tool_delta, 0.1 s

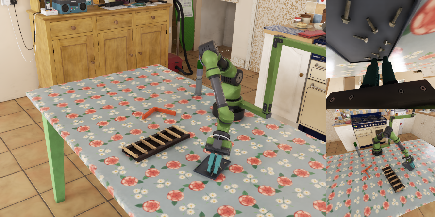R 207 790 1097, -27 71 -65, 92 0 -39, 13. Camera 814, 1 43 90, 100 -2 0

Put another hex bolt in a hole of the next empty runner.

R502500501
